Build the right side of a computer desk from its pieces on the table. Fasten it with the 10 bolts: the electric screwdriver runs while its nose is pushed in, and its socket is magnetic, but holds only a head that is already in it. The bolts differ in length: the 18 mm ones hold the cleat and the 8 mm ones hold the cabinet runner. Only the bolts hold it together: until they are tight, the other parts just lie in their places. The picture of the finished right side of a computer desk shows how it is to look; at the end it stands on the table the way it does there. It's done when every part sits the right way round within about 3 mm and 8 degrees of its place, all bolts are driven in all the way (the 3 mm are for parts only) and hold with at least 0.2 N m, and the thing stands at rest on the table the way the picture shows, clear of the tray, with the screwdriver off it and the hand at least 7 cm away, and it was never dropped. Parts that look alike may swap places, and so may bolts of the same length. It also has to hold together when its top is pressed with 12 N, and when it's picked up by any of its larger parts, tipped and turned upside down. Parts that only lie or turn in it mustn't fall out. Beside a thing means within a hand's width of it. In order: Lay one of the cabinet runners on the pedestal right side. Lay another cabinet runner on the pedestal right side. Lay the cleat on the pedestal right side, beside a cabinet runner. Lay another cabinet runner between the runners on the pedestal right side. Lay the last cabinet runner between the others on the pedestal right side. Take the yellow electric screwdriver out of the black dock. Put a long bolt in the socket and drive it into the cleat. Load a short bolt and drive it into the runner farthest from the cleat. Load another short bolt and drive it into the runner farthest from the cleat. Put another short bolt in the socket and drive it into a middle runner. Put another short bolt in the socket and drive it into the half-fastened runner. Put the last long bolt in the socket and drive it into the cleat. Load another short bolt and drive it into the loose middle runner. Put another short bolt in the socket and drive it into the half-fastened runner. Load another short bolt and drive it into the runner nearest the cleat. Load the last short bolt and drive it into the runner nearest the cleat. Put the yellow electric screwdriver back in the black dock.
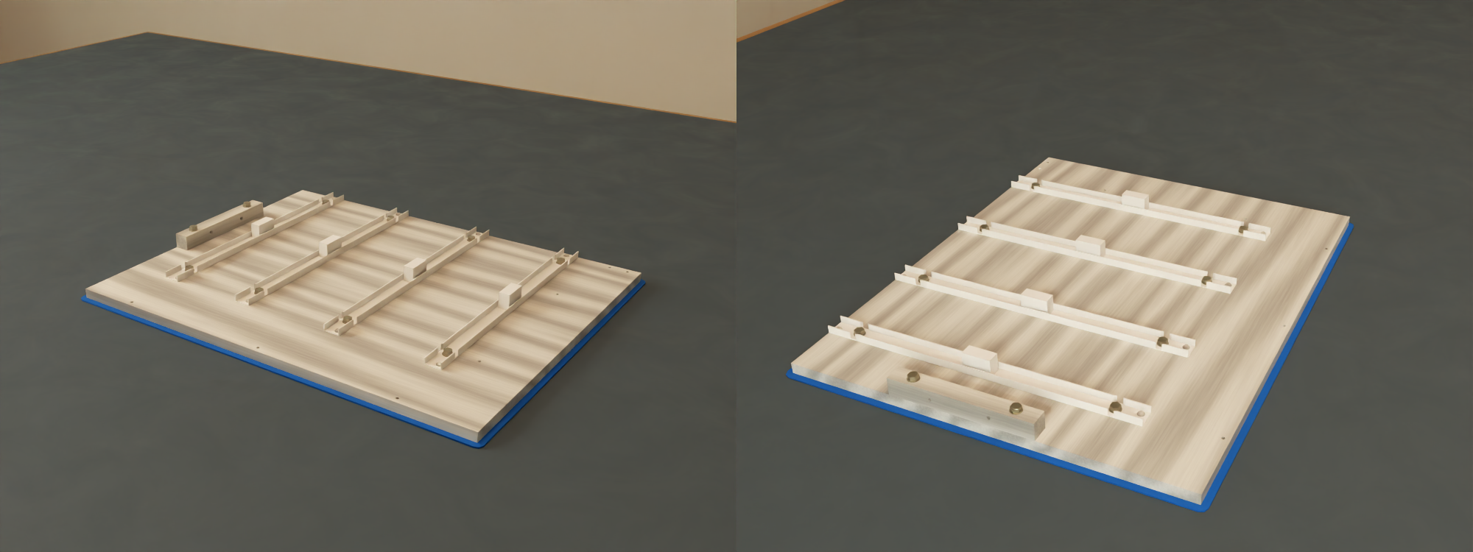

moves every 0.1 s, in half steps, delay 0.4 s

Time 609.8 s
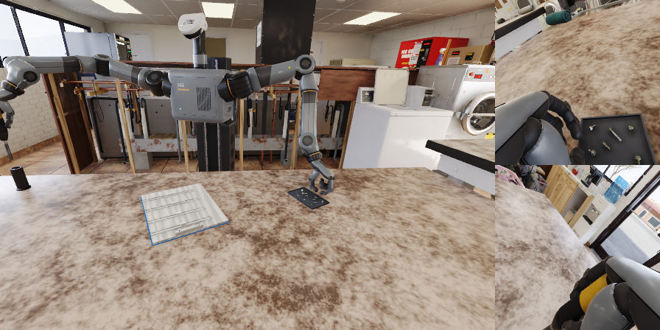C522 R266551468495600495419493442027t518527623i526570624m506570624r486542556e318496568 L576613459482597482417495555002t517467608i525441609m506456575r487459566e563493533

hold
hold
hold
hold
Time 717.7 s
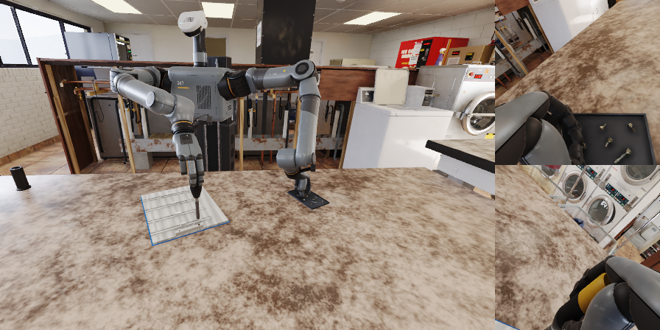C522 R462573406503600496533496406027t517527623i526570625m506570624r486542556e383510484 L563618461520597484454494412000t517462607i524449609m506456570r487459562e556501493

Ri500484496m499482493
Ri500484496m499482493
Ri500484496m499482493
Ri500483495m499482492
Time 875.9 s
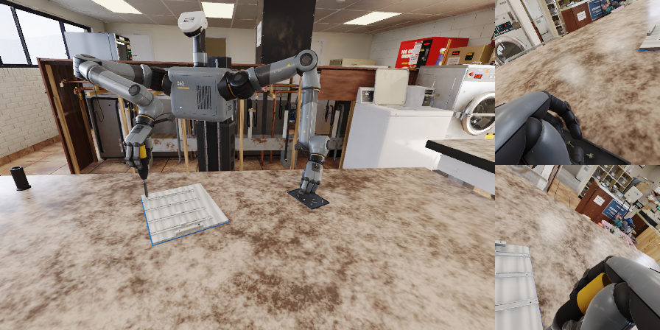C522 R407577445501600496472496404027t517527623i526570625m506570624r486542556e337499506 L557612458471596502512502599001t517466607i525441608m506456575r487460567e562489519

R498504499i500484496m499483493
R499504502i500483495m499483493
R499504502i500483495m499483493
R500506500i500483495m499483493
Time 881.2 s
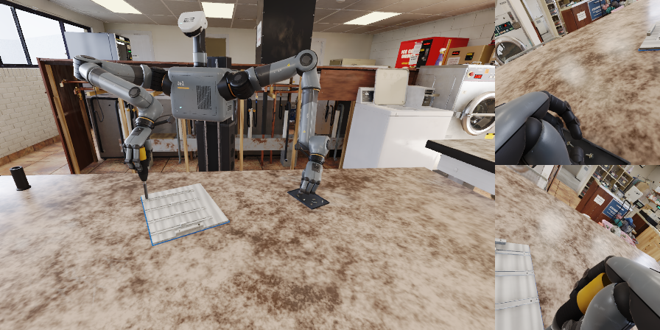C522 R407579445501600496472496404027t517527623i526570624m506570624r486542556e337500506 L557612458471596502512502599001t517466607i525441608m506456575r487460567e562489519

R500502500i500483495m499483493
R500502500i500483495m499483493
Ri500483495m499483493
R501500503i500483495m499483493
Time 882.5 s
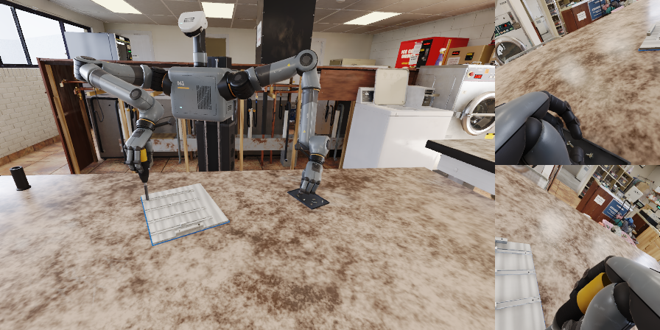C522 R407580445501600496472496404027t517527623i526570624m506570624r486542556e337501505 L557612458471596502512502599001t517466607i525441608m506456575r487460567e562489519

Ri500483495m499483493
Ri500483495m499483493
Ri500483495m499483493
Ri500483495m499483493
Rt503533486i500483495m499483493
Ri500483495m499483493
Ri500483495m499483493
Ri500483495m499483493
Ri500484495m499483493
Ri500484495m499483493
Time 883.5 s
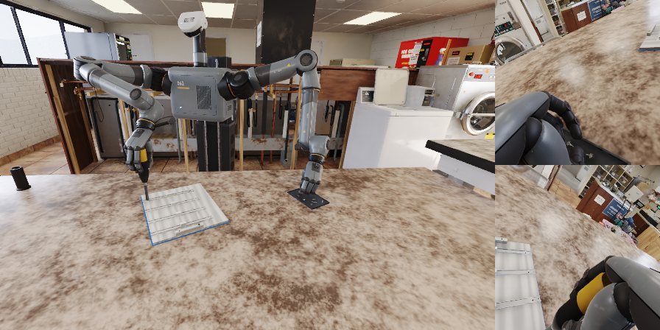C522 R407580445501600496472496404027t517527623i526570624m506570624r486542556e337501505 L557612458471596502512502599001t517466607i525441608m506456575r487460567e562489519

Rt505533486i500484495m499483493
Ri500484495m499483493
Ri500483495m499483493
Ri500483495m499483493
Ri500483496m499483493
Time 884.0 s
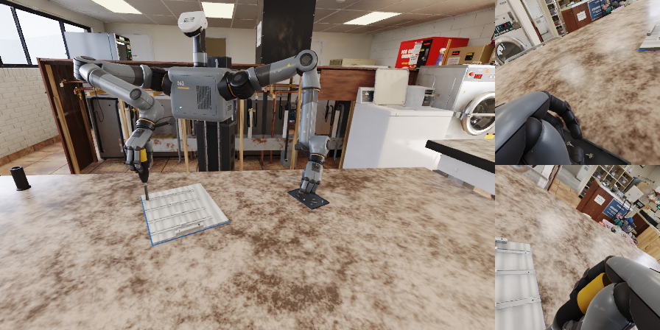C522 R407580445501600496472496404027t517527623i526570624m506570624r486542556e337501505 L557612458471596502512502599001t517466607i525441608m506456575r487460567e562489519

Ri500483496m499483493
Ri500483495m499483493
Ri500483495m499483493
Ri500483495m499483493
Ri500483495m499483493
Ri500483495m499483493
Ri500483495m499483493
Ri500483495m499483493
Ri500483495m499483493
Ri500483495m499483493
Ri500483495m499483493
Ri500483495m499483493
Ri500483495m499483493
Rt504533486i500483495m499483493
Ri500483495m499483493
Ri500483495m499483493
Ri500483495m499483493
Ri500483495m499483493
Ri500483495m499483493
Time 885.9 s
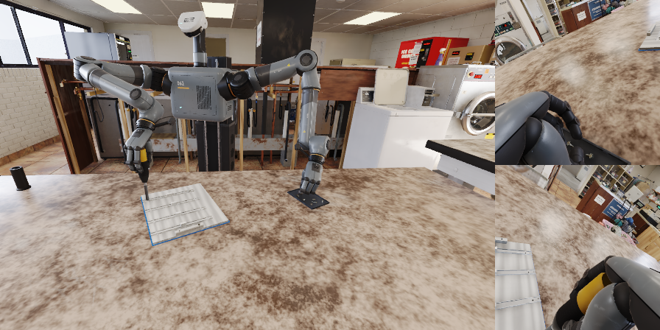C522 R407580445501600496472496404027t517527623i526570624m506570624r486542556e337501505 L557612458471596502512502599001t517466607i525441608m506456575r487460567e562489519

Ri500483495m499483493
Ri500483495m499483493
Ri500483495m499483493
Ri500483495m499483493
Ri500483495m499483493
Ri500483495m499483493
R499502502i500483495m499483493
R499506502i500483495m499483493
R499510502i500483495m499483493
Ri500483495m499483493
R498508499i500483495m499483493
R498508499i500483495m499483493
Ri500483495m499483493
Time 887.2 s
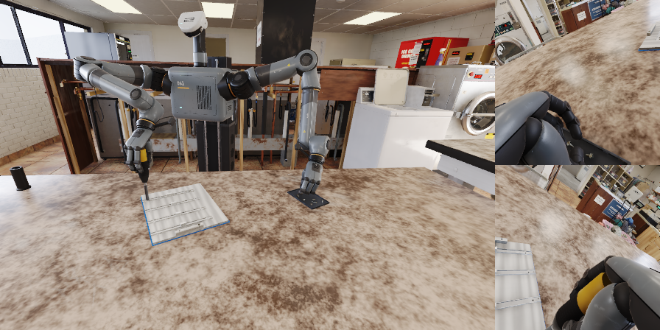C522 R407581445501600496472496404027t517527623i526570624m506570624r486542556e337501505 L557612458471596502512502599001t517466607i525441608m506456575r487460567e562489519

Ri500483495m499483493
R497508501i500484495m499483493
R496508500i500484495m499483493
R494508499i500483495m499483493
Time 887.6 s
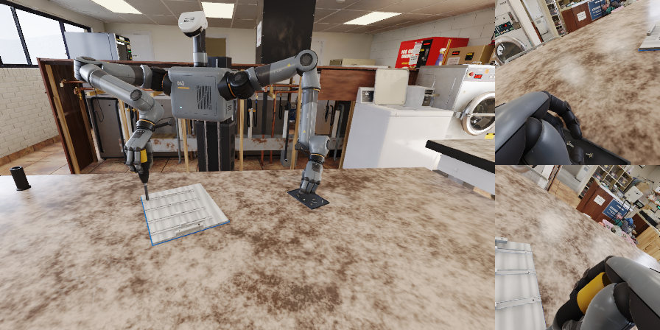C522 R407581445501600496472496404026t517527623i526570624m506570624r486542556e337501505 L557612458471596502512502599001t517466607i525441608m506456575r487460567e562489519

R493508497i500483496m499483494
Ri500483496m499483494
R496508500500500500500i500483496m499483494
Ri500483495m499483493
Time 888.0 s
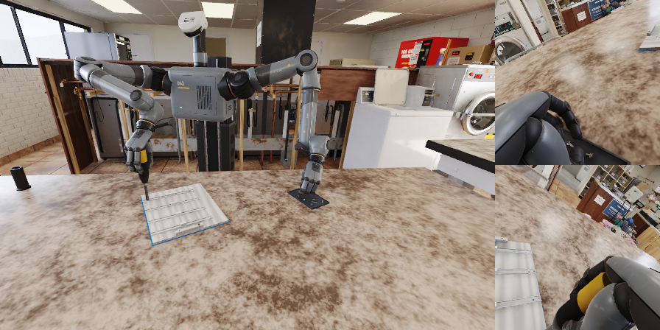C522 R407581445501600496472496404026t517527623i526570624m506570624r486542556e337501505 L557612458471596502512502599001t517466607i525441608m506456575r487460567e562489519

Ri500483495m499483493
R498508499i500483495m499483493
Ri500483495m499483493
Ri500483495m499483493
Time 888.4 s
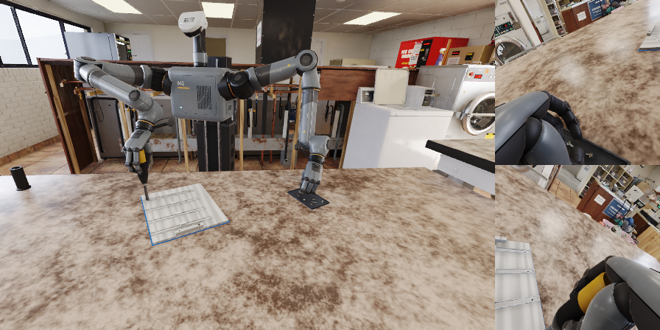C522 R406582445501600496472496404027t517527623i526571625m506570624r486542556e336501506 L557612458471596502512502599001t517466607i525441608m506456575r487460567e562489519

Ri500483495m499483493
Ri500483495m499483493
R498508499i500483495m499483493
Ri500483495m499483493
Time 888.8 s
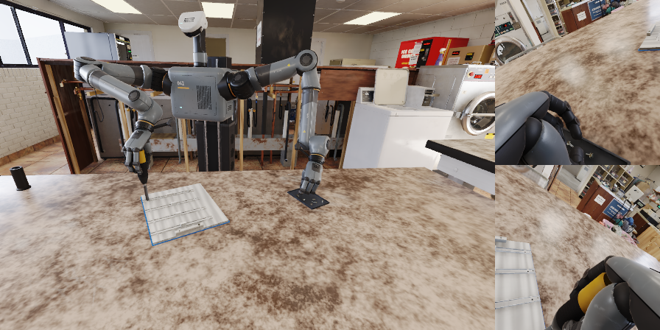C522 R406582445501600496472496404027t517527623i526570624m506570624r486542556e337501506 L557612458471596502512502599001t517466607i525441608m506456575r487460567e562489519

Ri500483495m499483493
Ri500484495m499483493
R497508501i500484495m499483493
Ri500484495m499483493
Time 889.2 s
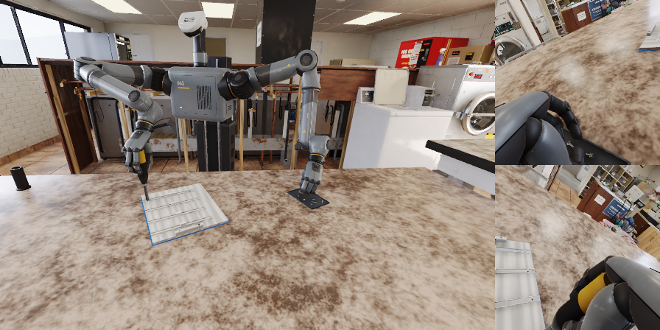C522 R406582445501600496472496404027t517527623i526570624m506570624r486542556e337501506 L557612458471596502512502599001t517466607i525441608m506456575r487460567e562489519

R498508499i500483496m499483493
Ri500483496m499483493
R500508500t508533487i500484496m499481493
Rt514534487i501486497m499480493
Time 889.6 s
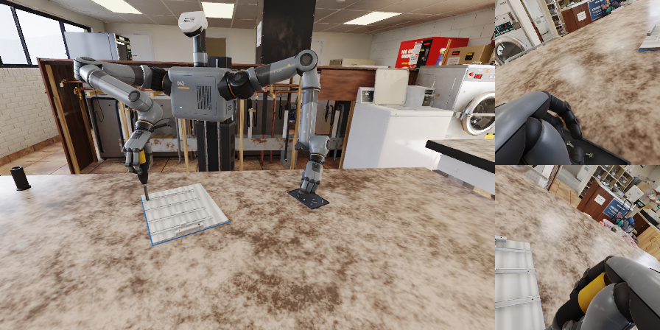C522 R406582445501600496472496404027t517527623i526570624m506570624r486542556e337501506 L557612458471596502512502599001t517466607i525441608m506456575r487460567e562489519

R499508502i500486496m499481492
Rt507534486i500484495m499483493
Ri500483495m499484493
Ri500483495m499484494
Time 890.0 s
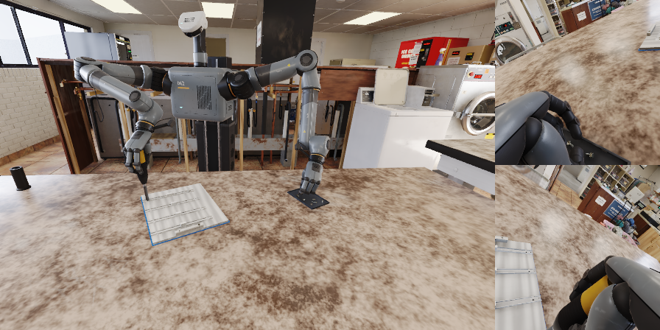C522 R406582445501600495472496404027t514527623i526569624m506571624r486542556e337502505 L557612458471596502512502599001t517466607i525441608m506456575r487460567e562489519

Rt503534486i500483495m499484494
Ri500483495m499484493
Ri500483495m499484493e490534506
Ri500483496m499484494
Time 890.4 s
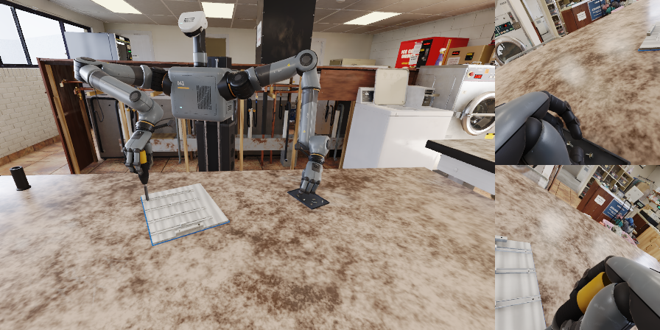C522 R406582445501600496472496404027t519527623i526570624m506569623r486542556e337502505 L557612458471596502512502599001t517466607i525441608m506456575r487460567e562489519

Ri500483496m499484494
Ri500483496m499484494
Ri500483495m499483493
Ri500483495m499483493
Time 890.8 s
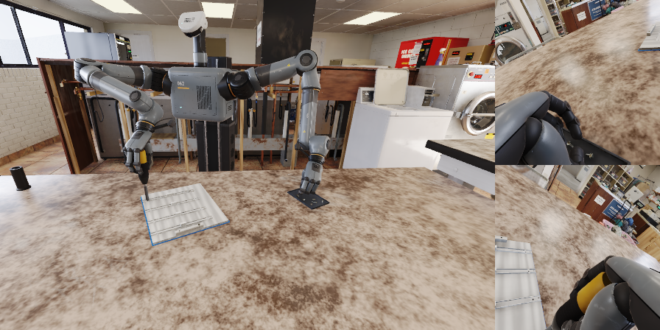C522 R406582445501600496472496404027t518527623i526570624m506570623r486542556e336504506 L557612458471596501512502599001t517466607i525441608m506456575r487460567e562489520

Ri500483495m499484493
Ri500483495m499484493
Ri500483496m499484494
Ri500483496m499484494
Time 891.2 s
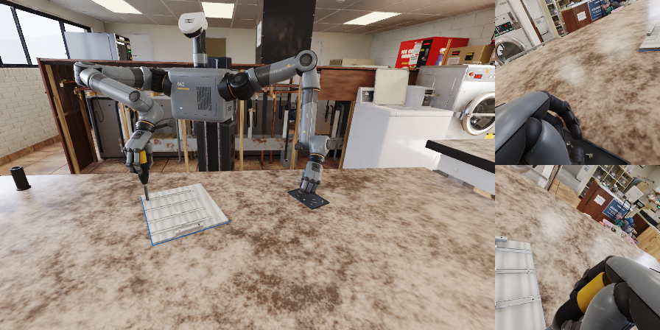C522 R406582445501600496472496404027t518527623i526570625m506570623r486542556e336505506 L557612458471596501512502599001t517466607i525441608m506456575r487460567e562489520

Ri500483496m499484494
Rt503533486i500483495m499483493
Ri500483495m499483493
Ri500483495m499484493
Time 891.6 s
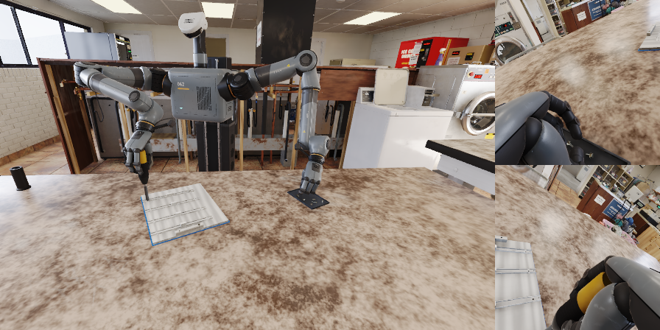C522 R406582445501600496472496404027t518527623i526571625m506570623r486542556e336505506 L557612458471596501512502599001t517466607i525441608m506456575r487460567e562489520

Ri500483496m499483494
Ri500483496m499483494
Ri500483496m499483494
R499508502i500483495m499483493
